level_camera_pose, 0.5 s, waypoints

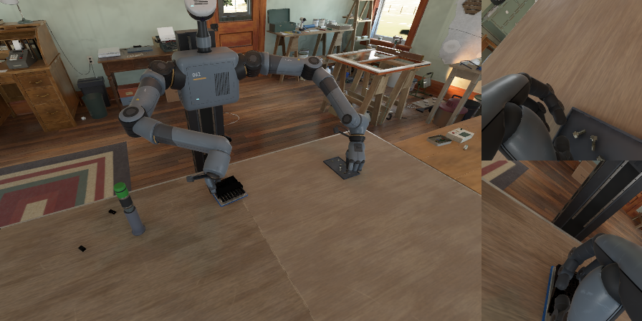R -125 648 676, 0 100 -1, -25 1 97, 0, tips 17 34 108, 25 55 110, 6 45 63, -14 43 56. L 484 698 837, -1 100 0, 12 0 99, 5, tips 17 -31 108, 25 -61 109, 6 -44 75, -13 -40 67. Base. Camera 722, -1 60 80, 100 2 0
R469662419500600499475501597000t500500500i500500500m500500500r500500500 L621674459499600500512500599005t500500500i500500500m500500500r500500500 B500500500

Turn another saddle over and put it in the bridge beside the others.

R481664443500600500470500596000t502508496i499493496 L621674459499600500512500599004
